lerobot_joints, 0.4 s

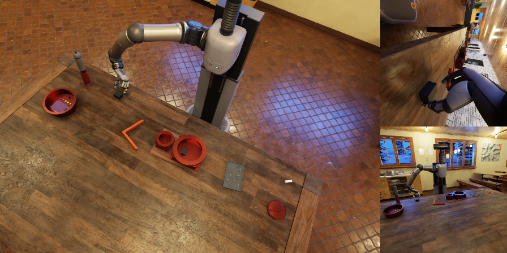R joints 107 41 -42 84 -97 86 -39, 360 -449 44, 67 -2 -74, 3 100 0, 33, tips 13 8 105, 13 70 105, 5 37 62, -9 34 55. Torso joints 765. Base. Camera 1025 240 1168, -50 -17 -85, -47 88 10
{"j1.pos": 106.5, "j2.pos": 41.2, "j3.pos": -41.7, "j4.pos": 83.6, "j5.pos": -97.2, "j6.pos": 85.6, "j7.pos": -38.9, "grip.pos": 41, "thumb_x.pos": 12.8, "thumb_y.pos": 8.1, "thumb_z.pos": 104.6, "index_x.pos": 12.9, "index_y.pos": 70.5, "index_z.pos": 105.4, "middle_x.pos": 5.2, "middle_y.pos": 36.7, "middle_z.pos": 62.3, "ring_x.pos": -8.6, "ring_y.pos": 33.6, "ring_z.pos": 55.2, "t1.pos": 764.6, "forward.pos": 0.0, "left.pos": 0.0, "turn_left.pos": 0.0}

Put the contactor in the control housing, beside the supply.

{"j1.pos": 101.2, "j2.pos": 42.4, "j3.pos": -36.6, "j4.pos": 79.1, "j5.pos": -95.9, "j6.pos": 83.8, "j7.pos": -38.1, "grip.pos": 41, "thumb_x.pos": 12.8, "thumb_y.pos": 7.8, "thumb_z.pos": 104.6, "index_x.pos": 12.9, "index_y.pos": 70.7, "index_z.pos": 105.4, "middle_x.pos": 5.2, "middle_y.pos": 36.5, "middle_z.pos": 61.9, "ring_x.pos": -8.6, "ring_y.pos": 33.6, "ring_z.pos": 55.3, "t1.pos": 764.6, "forward.pos": -0.1, "left.pos": -0.2, "turn_left.pos": 0.0}
